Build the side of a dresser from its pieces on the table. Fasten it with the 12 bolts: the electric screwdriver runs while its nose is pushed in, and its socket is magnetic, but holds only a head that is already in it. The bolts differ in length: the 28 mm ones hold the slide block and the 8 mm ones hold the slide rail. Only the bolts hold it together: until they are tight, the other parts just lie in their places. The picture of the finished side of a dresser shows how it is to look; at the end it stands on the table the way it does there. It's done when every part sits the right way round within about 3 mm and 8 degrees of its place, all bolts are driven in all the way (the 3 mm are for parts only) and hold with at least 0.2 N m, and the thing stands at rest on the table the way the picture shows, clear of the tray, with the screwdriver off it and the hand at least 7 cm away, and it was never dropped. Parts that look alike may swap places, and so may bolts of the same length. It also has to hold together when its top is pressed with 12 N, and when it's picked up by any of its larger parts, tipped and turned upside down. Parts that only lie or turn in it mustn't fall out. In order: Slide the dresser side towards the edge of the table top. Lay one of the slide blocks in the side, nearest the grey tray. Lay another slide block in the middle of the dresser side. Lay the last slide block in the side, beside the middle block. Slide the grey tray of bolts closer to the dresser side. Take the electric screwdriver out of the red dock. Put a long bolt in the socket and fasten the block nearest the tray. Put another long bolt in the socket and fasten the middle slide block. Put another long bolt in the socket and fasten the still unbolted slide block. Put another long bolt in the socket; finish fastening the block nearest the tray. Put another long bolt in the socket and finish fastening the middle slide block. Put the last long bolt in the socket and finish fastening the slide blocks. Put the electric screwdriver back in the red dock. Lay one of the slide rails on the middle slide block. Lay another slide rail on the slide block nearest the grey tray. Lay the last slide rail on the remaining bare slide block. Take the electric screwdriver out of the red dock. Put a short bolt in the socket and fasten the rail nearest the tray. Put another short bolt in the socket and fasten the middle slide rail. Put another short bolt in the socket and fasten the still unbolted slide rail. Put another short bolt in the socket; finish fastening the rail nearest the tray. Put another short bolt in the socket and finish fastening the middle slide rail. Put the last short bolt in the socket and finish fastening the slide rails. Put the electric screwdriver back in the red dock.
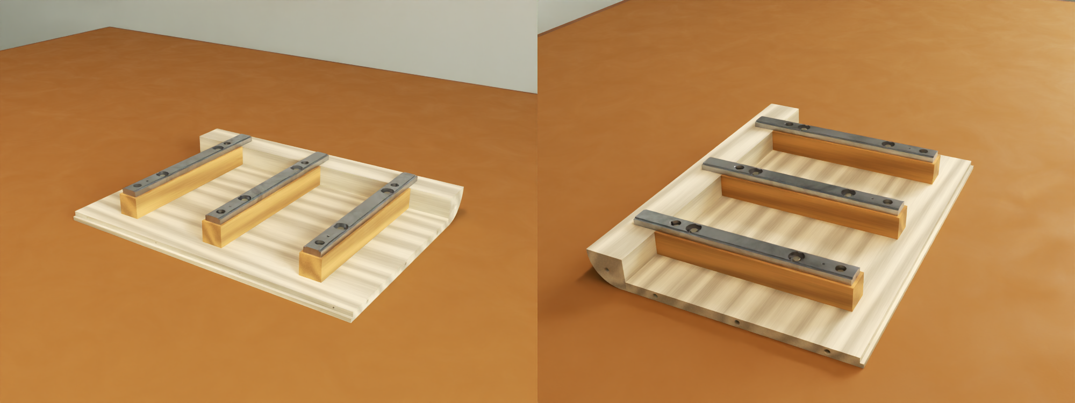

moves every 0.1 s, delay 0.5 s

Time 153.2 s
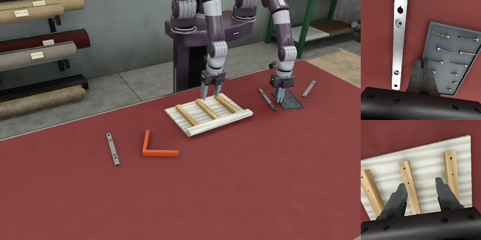C535 R536676548494599512589500546056e526563580 L618691564501600497599499516003e606586615

L498506513
L498506513
L498505513
L498505513
L498505512
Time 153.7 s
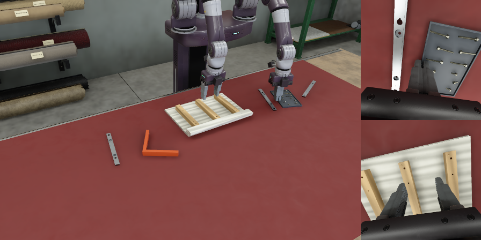C535 R536676548494599512589500546056e526563580 L617691567501600498599499516003e605584616

L499506511
L499506511
hold
hold
hold
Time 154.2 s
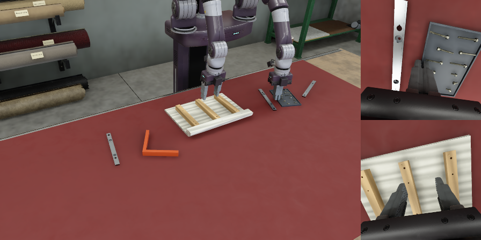C535 R536676548494599512589500546056e526563580 L617691569501600499599499516003e605583617

L499505509
hold
hold
hold
hold
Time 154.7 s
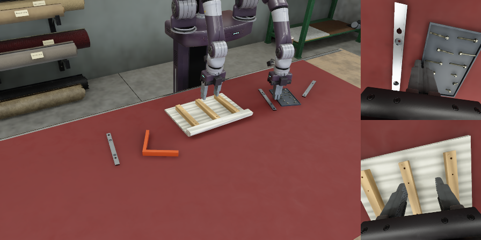C535 R536676548494599512589500546056e526563580 L617691569501600498599499516003e605583617

hold
L499504507502499500500
L499502503500500500515
L499502501500500500506
hold
hold
L500501501
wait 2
L500494501
L500483501
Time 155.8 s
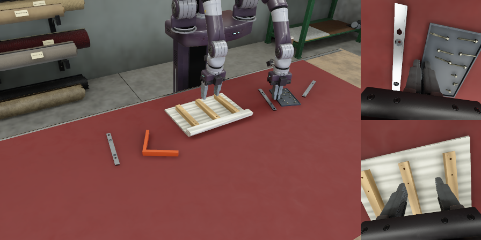C535 R536676548494599512589500546056e526563580 L617691570502600498599499516007e605583617

L500473501
L499469501
L499473501
L500481501
L500489500
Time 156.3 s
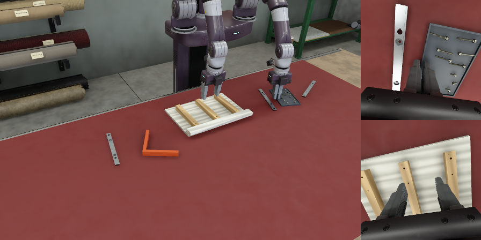C535 R536676548494599512589500546056e526563579 L617688570502600499599499516007e605581618

hold
hold
L500499501
hold
hold
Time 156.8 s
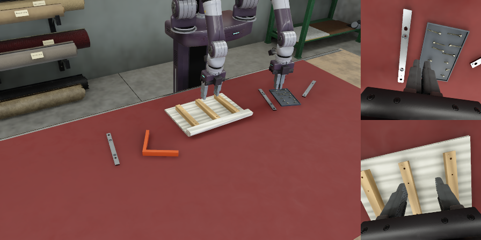C535 R536676548494599512589500546056e526563579 L617676570502600498599499516007e604572621

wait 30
R501499502
R509497511499500500500
R519494521498500499500
R528491530497500498500
R534490536497499498500
R536489540497499498500
R536489541498500498500
R536489542498500498500
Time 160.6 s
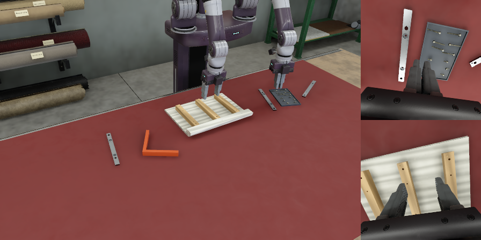C535 R540675552494599511589500546056e529561583 L617676569502600499599499516007e604572621

R537489542498499497500
R536490539498499497500
R534491534498500498500
R526493526499500498500
R518495518499500498500
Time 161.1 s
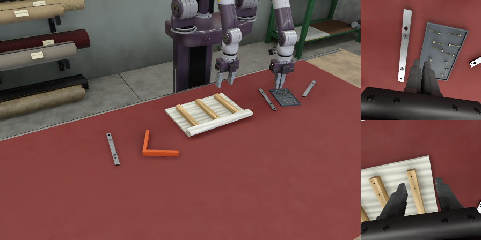C535 R557670570496600505589501547056e538553598 L617676570502600499599499516007e604572621

R509497509
R503498503
hold
hold
hold
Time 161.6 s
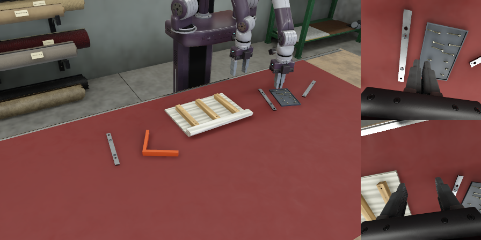C535 R575666588499600500588501547056e544550610 L617676570502600499599499516007e604572621

R500498501 L500497501
R500493501 L500493501
R499487501e500488500 L499487501e500489500
R499481501e502481498 L499481501e500482499
R500477501e502477498 L500476500e501477498
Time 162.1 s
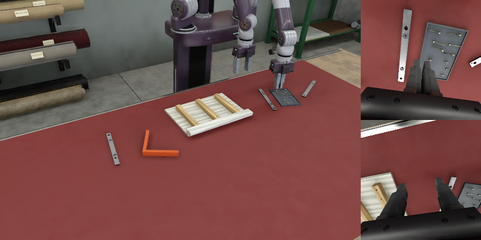C535 R575666588500600500588500547056e544550610 L617676570502600499599499516007e604572621

R500473501e501474499 L500473501e501474499
R499469501e501469499 L499469501e500470499
R499466501e501467499 L499466501e500467499
R499465501e501466499 L499465501e501466499
R500465501e501466499 L500465501e501466499
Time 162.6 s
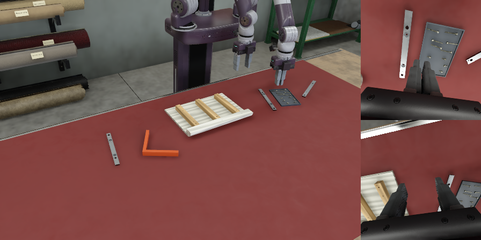C535 R576659588500600500588500547056e544542610 L617670570502600499599499516007e604565621

R500466501e501467499 L500466501e501467499
R500468500e501469499 L500467500e500469499
R499471500e501472499 L499470500e500472499
R499475501e501476499 L499475501e500476499
R499480501e501481499 L499480501
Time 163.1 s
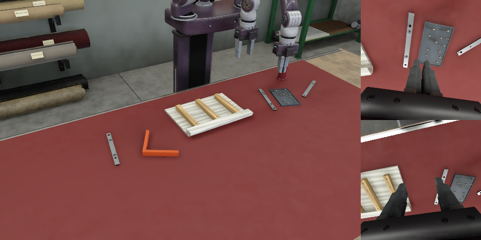C535 R575642589500600500588500547056e544524610 L617652570502600498599499516007e604546621

R500485501 L500485501
R500491501e500492499 L500491501
hold
hold
L499499501
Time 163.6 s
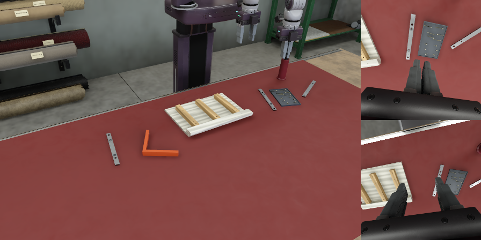C535 R575626588500600500588500547056e544509610 L617636570502600498599499516007e604532621

hold
hold
hold
B500506500
B500518500
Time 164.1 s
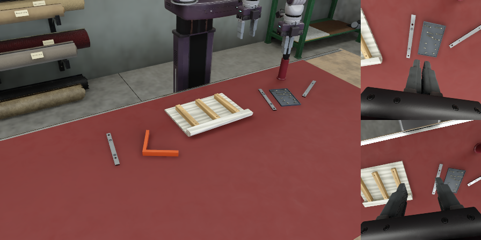C535 R576623588500600500588500547056e544507610 L617634570502600499599499516007e604530621

B500530500
B500541500
B500550500
B500558500
B500562500
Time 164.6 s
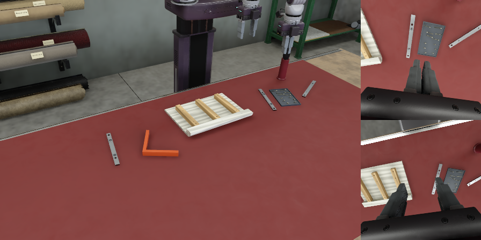C535 R577623589501600500588499547056e547507612 L618633570502600499599498516007e607530623

B500563500
B500562501
B500560501
B500554500
B500545500
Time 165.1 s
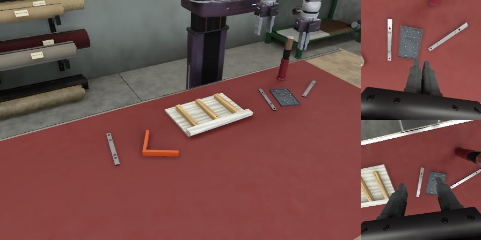C535 R603623603500600500588500547056e572507625 L644633584502600499599499516007e631530636

B500535500
B500523500
B500511500
hold
hold
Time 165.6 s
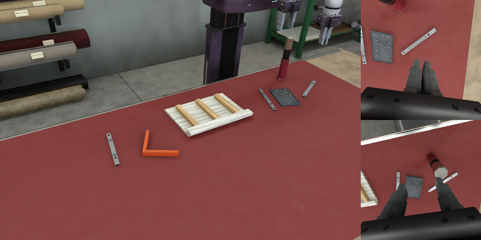C535 R631623618500600500588501547056e599507640 L672634600501600498599499516007e658530650

hold
hold
hold
hold
hold
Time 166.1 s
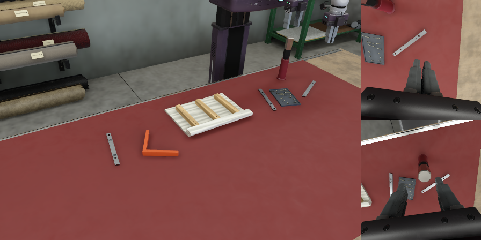C535 R635623621500600500588500547056e604507642 L676633602502600499599499516007e663530653

hold
hold
hold
hold
hold
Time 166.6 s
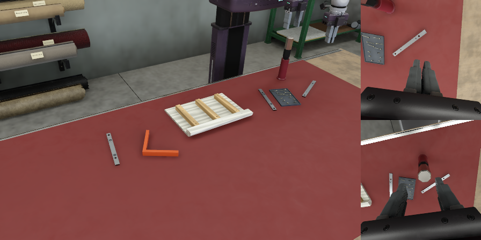C535 R635623621500600500588500547056e604507642 L677633602501600499599499516007e664530653

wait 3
R500501501
R502512501500503500500
R504524501500506500500
R505531501500507500500
R505533501500506499500
R502531502
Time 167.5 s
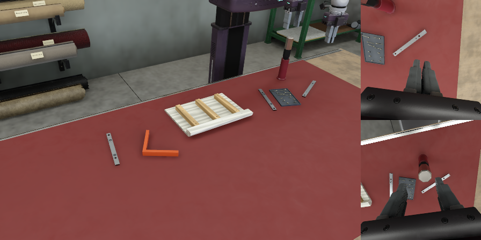C535 R635623621500600500588500547056e604507642 L676633602502600499599499516007e664530653

R499529503
R498529503
R498528502
R499524501
R499520500
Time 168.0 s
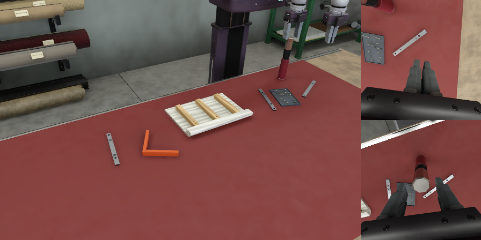C535 R638639621500600500592500539056e614518637 L677633602502600499599499516007e664530653

R499512500
hold
hold
hold
R499499501500500500460
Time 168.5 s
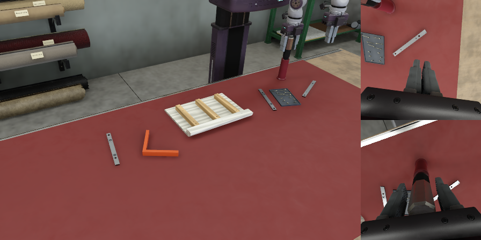C535 R637654621500600500592500539056e620530633 L676633602502600499599499516007e664529654

R499499501500500500460
R499499501500500500460
R498500501500500501490
R498500500500500501490
R498499501500500500490
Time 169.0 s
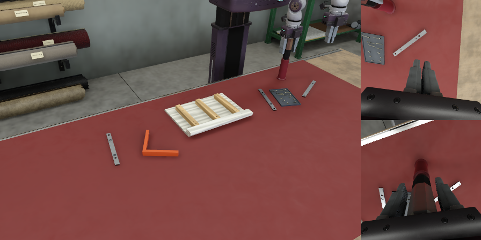C535 R637655621500600500592500539047e621530632 L676633602502600499599499516007e664529654

hold
hold
hold
hold
hold
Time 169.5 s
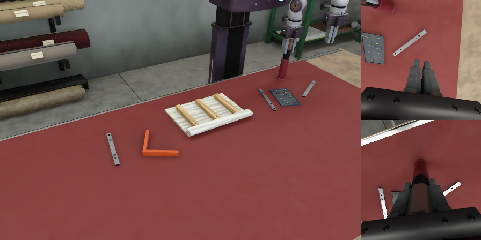C535 R638655621501600500592499539033e621530632 L677633602502600499599499516007e664529654

hold
hold
hold
hold
hold
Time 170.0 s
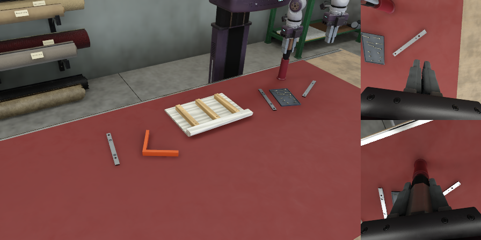C535 R638655621501600500592499538033e621530632 L677633602502600499599499516007e664529654

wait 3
R498494500
R497482500
R498469501
R500459502
R501455502
R500455500
R500455500
R501454501
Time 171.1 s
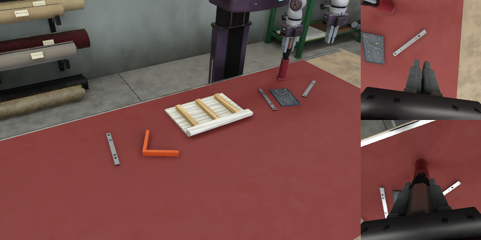C535 R637650621500600500592500538033e618525634 L677634602501600499599499516007e664529654

R496461495
R486478478500498500500
R477494464500496500500
R473502458499496500500
R474505458499496501500
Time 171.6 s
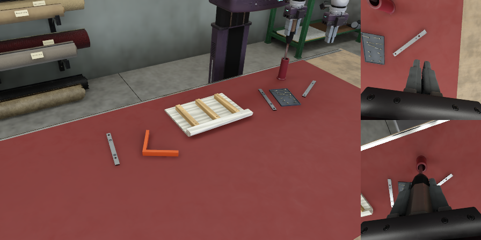C535 R637627622500600500592500539033e605508643 L676633602501600499599499516007e664530653

R476505462499496501500
R480503468499497500500
R486501476498498500500
R492499484
R497498493499499500500
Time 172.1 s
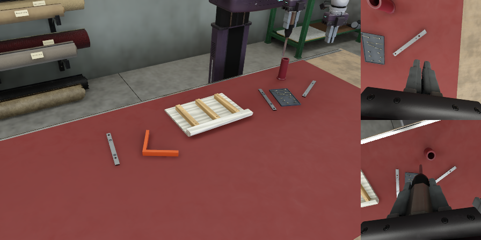C535 R627621607500600501590499543033e598507634 L676634602502600499599499516007e664530653

hold
R500498501
hold
hold
hold
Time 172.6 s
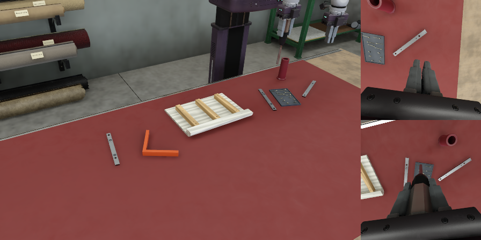C535 R619623593500600500588500547033e595510628 L676633602502600499599499516007e664529654

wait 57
B500496500
B500487500
B500476500
B500466500
B500457500
B500449500
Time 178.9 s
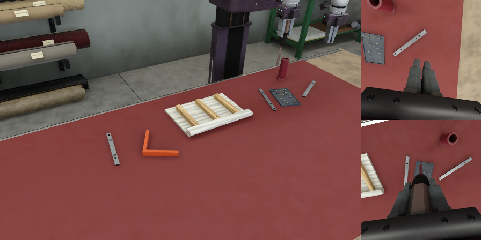C535 R619623593500600500588500547033e594510627 L676633602502600499599499516007e663529653

B500443500
B500438500
B499434499
B499433499
B500434500
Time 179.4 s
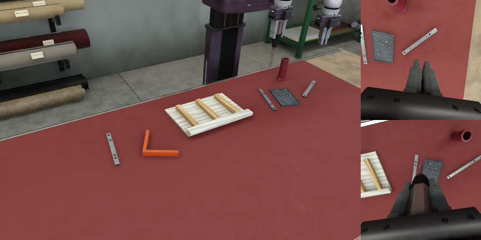C535 R604623584500600500588500547033e577510618 L661633594501600499599499516007e646529644

B500436500
B500440500
B500446500
B500454499
B500462499
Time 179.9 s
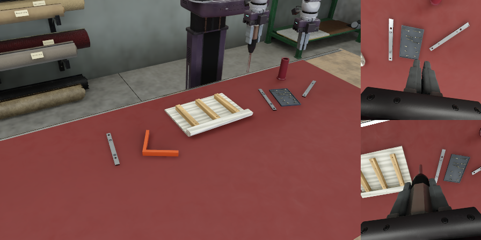C535 R570623566500600500588500547033e546510601 L627633575502600499599499516007e615529627

B500472500
B500482500
hold
hold
hold
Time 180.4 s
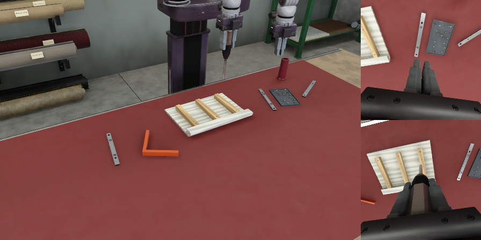C535 R546623553500600500588500547033e521510588 L604633563502600499599498515007e590529614

hold
hold
hold
hold
hold
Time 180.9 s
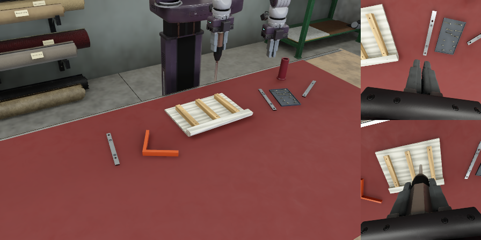C535 R542623551500600500588500547033e517510586 L599633560502600499599499516007e586529612

hold
hold
hold
hold
hold
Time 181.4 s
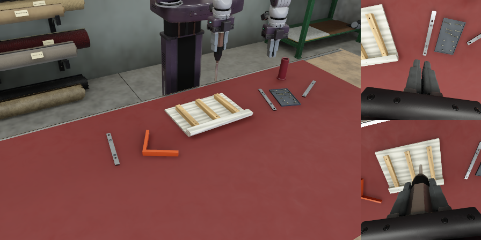C535 R541623551500600500588500547033e517510586 L599633560502600499599499515007e586529612

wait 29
L500500501
L506507505500492499500
L515516510500483498500
L522526515500474497500
L527533519499467496500
L530535522499464496500
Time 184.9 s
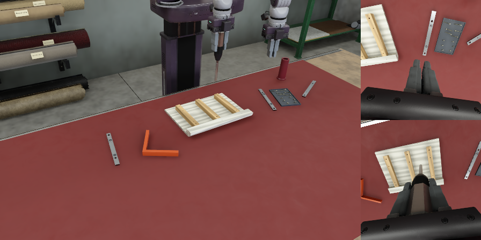C535 R541623551500600500588500547033e517510586 L599633560502600499599499515007e586530611

L532534522498464495500
L532535522497464495500
L531536522497464495500
L531536521497464494500
L531537519496464494500
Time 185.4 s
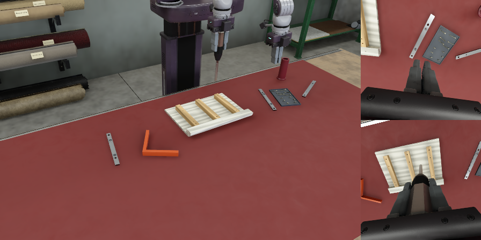C535 R541623551500600500588500547033e517510586 L610646566507600500583494556007e593538610

L528535517495466494500
L526531514495469494500
L521523512496476495500
L515515511497483496500
L508508507498490497500
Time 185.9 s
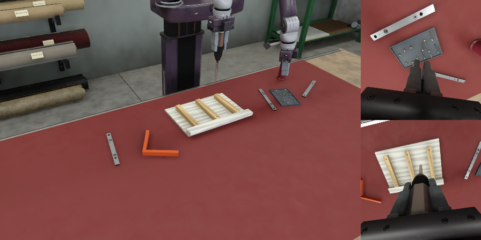C535 R541623551500600500588500547033e517510586 L627666577514599503529493595007e603553610

hold
hold
hold
hold
hold
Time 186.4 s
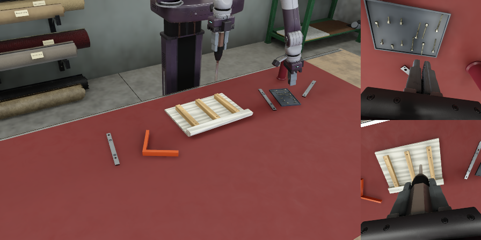C535 R542623551500600500588500547033e517510586 L639680584520598505483499599007e608565612

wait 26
L497504500
L493511499500501501500
L491514499
L493513498499501500500
L496511499
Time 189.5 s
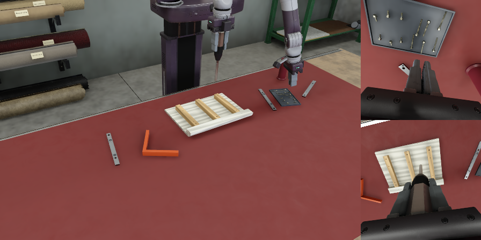C535 R542623551500600500588500547033e517510586 L639680584521598504482499598007e608565613

L497509500
L499505501
hold
hold
hold
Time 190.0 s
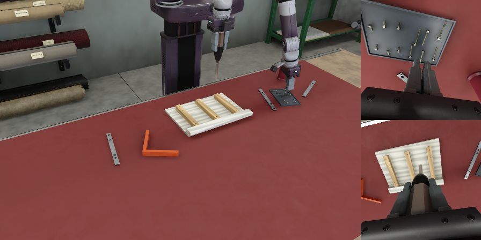C535 R542623551500600500588500547033e517510586 L636687583520598504483499599007e606571611

L499499500
L499500500
L499501501
L499502501
hold
L500501501
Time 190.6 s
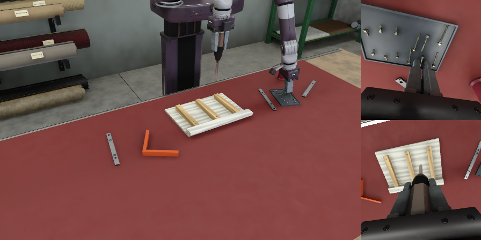C535 R542623551500600500588500547033e517510586 L635689583520598504483500599007e606572611

L500501501
L499501501
L499501500
L500499501
hold
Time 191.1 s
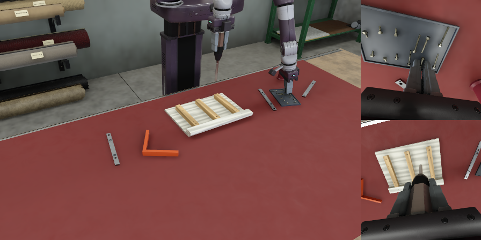C535 R542623551500600500588500547033e517510586 L635690583520598504483500599007e606574611

hold
L499499501
hold
L499499501500500500497
hold
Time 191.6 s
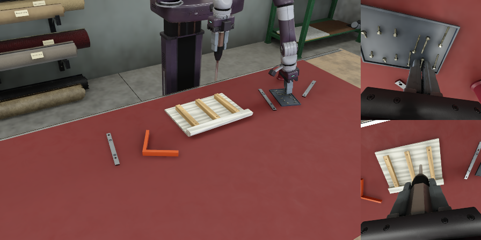C535 R541623551500600500588500547033e517510586 L636691583520598504483500599007e606574611

hold
hold
hold
hold
L500499501500500500496
hold
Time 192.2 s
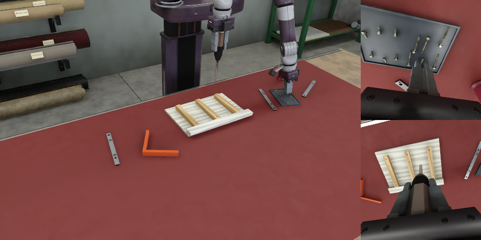C535 R541623551500600500588500547033e517510586 L635691583520598504483500599002e606574611

hold
L499499501500500500508
L499496501500500500505
L499488501
L499482501
L500483501
L500488501
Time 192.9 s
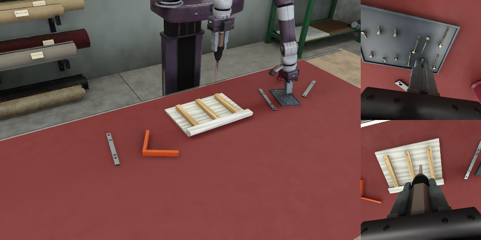C535 R541623551500600500588500547033e517510586 L635691583520598504483500599001e606574611

L500494500
hold
hold
hold
hold
